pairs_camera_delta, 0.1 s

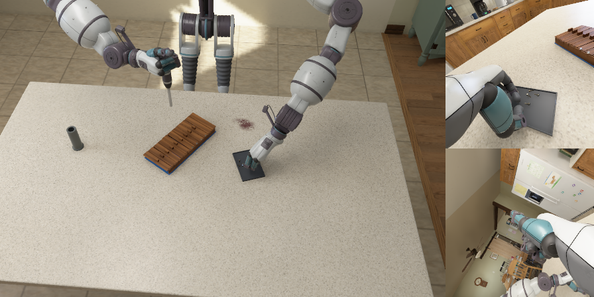R -120 -311 1364, 96 -28 4, 25 75 -61, 0, tips 86 116 98, 31 46 82, 7 43 72. L 124 58 1705, -19 52 83, 59 -62 52, 1, tips 24 -43 133, 27 -74 136, 8 -54 93. Base. Camera 1376, 1 -63 -77

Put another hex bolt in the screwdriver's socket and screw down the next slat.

R: position x=+0 y=-1 z=+0 rotation rx=-0.1 ry=-0.3 rz=+0.2 thumb thumb_x=-3 thumb_y=+2 thumb_z=+0 index index_x=+1 index_y=+2 index_z=-4 middle middle_x=+0 middle_y=+4 middle_z=-3 | L: position x=+0 y=+0 z=+0 rotation rx=-0.1 ry=+0.0 rz=+0.0 grip=-1 thumb thumb_x=+0 thumb_y=+0 thumb_z=+0 index index_x=-1 index_y=-1 index_z=+0 middle middle_x=+0 middle_y=+1 middle_z=+0 | base forward=+0 left=+0 turn_left=+0.0
